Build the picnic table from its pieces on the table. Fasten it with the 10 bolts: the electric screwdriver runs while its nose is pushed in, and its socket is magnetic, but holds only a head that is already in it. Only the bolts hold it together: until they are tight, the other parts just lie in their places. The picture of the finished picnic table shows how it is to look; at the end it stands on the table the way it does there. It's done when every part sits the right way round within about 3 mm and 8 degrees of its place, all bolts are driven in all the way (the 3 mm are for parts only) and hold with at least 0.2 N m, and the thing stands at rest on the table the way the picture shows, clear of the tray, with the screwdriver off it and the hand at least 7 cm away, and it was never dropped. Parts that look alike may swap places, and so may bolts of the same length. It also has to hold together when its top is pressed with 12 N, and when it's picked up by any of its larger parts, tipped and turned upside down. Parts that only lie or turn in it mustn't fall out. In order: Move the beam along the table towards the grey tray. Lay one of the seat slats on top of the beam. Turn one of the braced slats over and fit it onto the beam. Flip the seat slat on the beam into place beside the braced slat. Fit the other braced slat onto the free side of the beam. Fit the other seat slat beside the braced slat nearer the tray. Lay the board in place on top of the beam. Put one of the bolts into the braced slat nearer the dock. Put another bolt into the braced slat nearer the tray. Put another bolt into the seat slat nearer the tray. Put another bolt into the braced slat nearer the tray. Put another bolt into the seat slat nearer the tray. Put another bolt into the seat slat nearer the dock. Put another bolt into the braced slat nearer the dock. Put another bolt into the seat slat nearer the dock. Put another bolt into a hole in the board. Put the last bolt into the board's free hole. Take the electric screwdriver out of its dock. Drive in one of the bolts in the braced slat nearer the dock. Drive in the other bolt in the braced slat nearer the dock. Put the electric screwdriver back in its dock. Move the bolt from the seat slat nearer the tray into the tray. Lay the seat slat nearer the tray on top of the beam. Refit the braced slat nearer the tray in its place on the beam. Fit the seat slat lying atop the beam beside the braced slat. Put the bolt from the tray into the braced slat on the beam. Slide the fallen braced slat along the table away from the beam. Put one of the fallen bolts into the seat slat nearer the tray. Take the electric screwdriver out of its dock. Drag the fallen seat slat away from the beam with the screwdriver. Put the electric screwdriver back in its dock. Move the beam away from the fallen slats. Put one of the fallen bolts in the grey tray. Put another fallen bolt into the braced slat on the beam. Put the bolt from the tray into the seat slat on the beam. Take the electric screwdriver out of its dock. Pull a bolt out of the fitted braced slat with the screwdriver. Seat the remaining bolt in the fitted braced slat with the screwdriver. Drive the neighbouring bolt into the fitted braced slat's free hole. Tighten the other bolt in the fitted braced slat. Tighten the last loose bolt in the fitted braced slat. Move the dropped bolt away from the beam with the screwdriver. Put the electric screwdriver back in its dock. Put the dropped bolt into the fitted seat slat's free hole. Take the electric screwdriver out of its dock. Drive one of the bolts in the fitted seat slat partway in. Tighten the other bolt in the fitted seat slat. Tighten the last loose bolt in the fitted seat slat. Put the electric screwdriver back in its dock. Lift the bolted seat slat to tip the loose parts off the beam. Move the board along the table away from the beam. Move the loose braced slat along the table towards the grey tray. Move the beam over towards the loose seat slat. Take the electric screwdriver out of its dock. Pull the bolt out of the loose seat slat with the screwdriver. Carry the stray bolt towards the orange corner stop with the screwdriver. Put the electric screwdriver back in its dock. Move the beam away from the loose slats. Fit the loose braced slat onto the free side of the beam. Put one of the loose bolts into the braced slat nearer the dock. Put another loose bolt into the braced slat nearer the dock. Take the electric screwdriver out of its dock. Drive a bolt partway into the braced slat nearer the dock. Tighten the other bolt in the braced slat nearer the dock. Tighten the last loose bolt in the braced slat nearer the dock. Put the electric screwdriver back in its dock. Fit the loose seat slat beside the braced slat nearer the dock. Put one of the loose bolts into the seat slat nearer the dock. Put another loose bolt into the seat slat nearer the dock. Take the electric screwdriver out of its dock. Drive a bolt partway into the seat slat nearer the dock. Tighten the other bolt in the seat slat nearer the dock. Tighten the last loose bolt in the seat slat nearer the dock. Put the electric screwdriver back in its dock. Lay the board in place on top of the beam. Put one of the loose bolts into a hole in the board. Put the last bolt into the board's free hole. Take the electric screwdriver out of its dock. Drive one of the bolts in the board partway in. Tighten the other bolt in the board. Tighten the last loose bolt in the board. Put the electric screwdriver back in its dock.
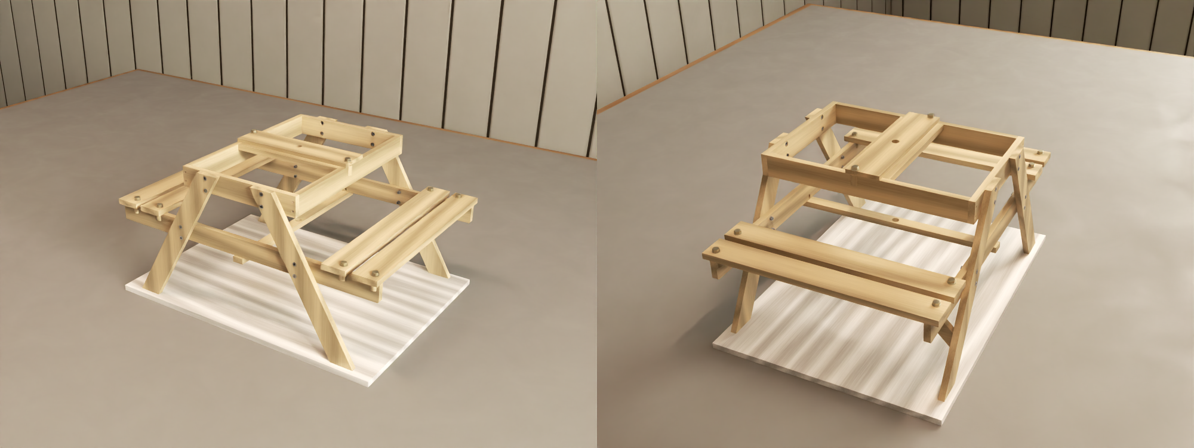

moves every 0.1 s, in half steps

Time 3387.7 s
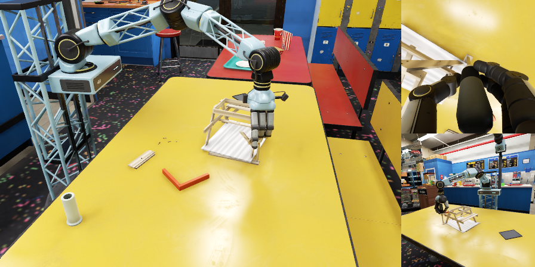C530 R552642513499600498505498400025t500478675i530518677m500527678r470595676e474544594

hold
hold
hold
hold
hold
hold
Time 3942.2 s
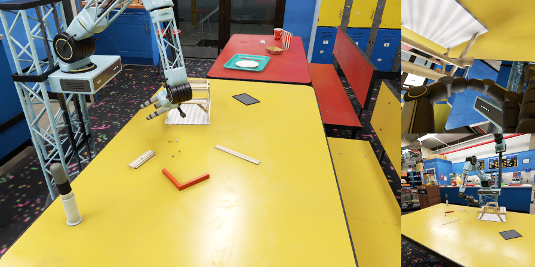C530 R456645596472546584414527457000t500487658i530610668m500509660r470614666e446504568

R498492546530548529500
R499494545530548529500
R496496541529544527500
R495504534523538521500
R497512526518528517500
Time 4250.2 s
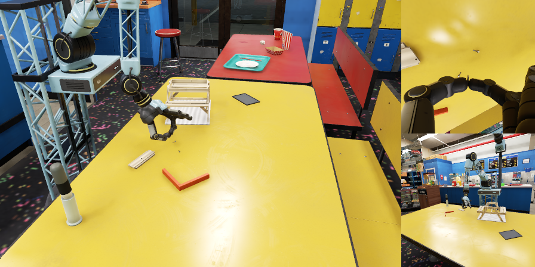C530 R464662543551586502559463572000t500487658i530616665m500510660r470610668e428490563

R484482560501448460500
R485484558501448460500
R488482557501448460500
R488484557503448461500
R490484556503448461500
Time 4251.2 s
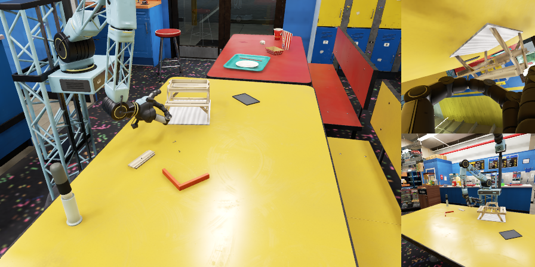C530 R458650577563537568443463573000t500487658i530616665m500510660r470610668e432510538

R495484556500446462500
R495482556500446462500
R496482559500448462500
R497484557501450464500
R497490548501456469500
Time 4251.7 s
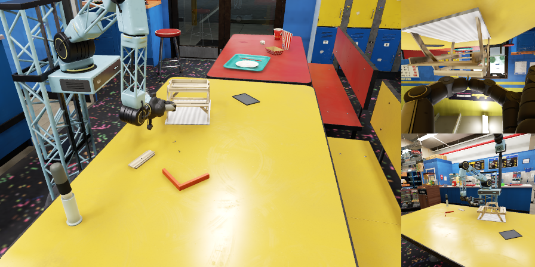C530 R457645592537521590409489540000t500487658i530616665m500510660r470610668e438516540

R495498538502466476500
R496508525501478485500
R500516513500488491500
R502516505
R500512500
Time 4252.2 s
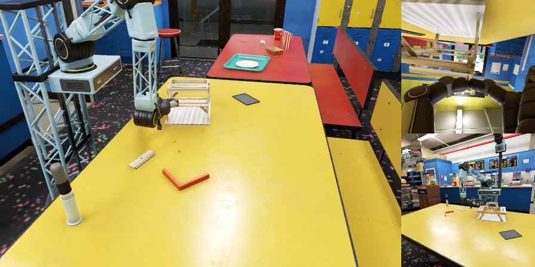C530 R456647599518516597402505518000t500487658i530616665m500510660r470610668e442521541

hold
hold
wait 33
R499502502
hold
R500504500
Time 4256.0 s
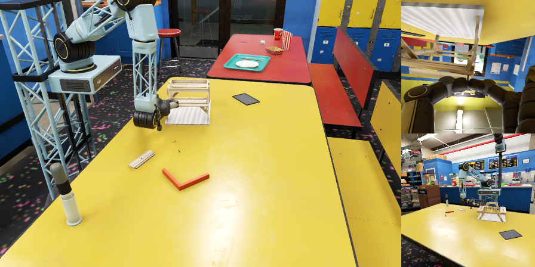C530 R455648599518516597402505518000t500487658i530616665m500510660r470610668e443521541

hold
R500502500
hold
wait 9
R500502500
R498504499
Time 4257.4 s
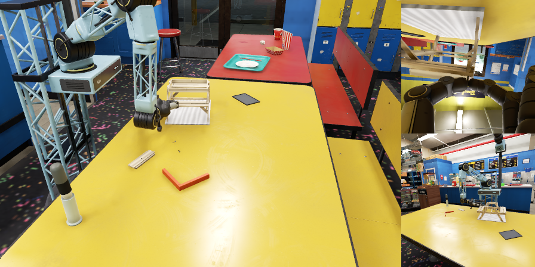C530 R455649599518516597402505518000t500487658i530616665m500510660r470610668e443522541

R498504499
hold
hold
hold
hold
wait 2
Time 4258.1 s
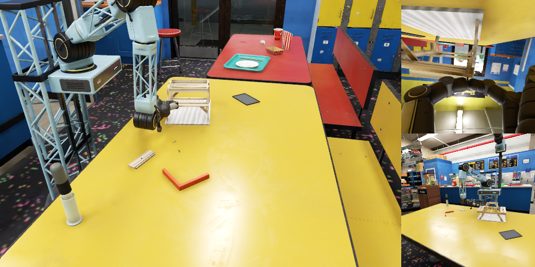C530 R455649599518516597402505518000t500488658i530616665m500510660r470610668e443523541

hold
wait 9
Rm500498499
Rt500501500i500501500m500499500
Rt500499500m500501500
hold
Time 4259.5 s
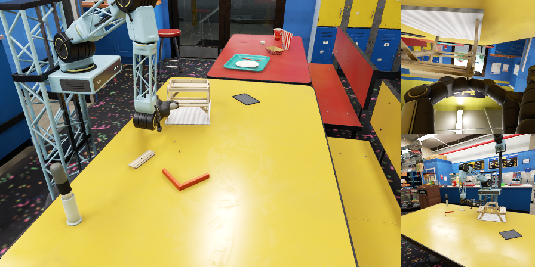C530 R455649599518516597402505518000t500488658i530616665m500510660r470610668e443523541

Rt500498500m500502500
Ri500503498m500503500r500505497
Ri500506496r500509493
Rt500499500i500506495r500511492
Ri500505496r500509493
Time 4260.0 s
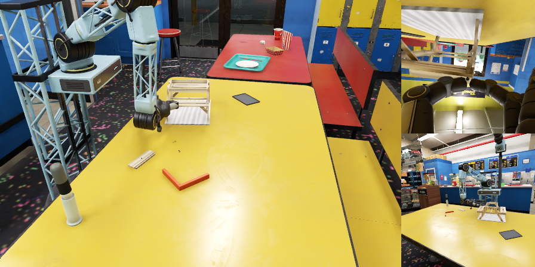C530 R455649599518516597402505518003t500486658i530620661m500513660r470616664e443523541

hold
Ri500503497r500502498
Rr500502498
hold
Rr500501499
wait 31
R500498500
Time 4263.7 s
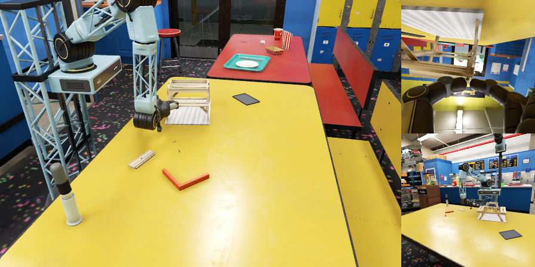C530 R455649599518516597402505518004t500485658i530624657m500513660r470624657e443523541

R498492499
R499488497
R498486495
R498484492
R498480490
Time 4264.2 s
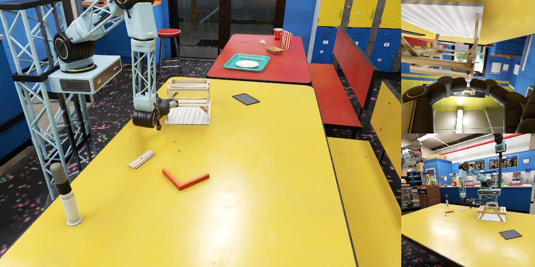C530 R455646598518516597402504518004t500485658i530624657m500513660r470624657e441520541

R499478488
R498480490
R499484493
hold
hold
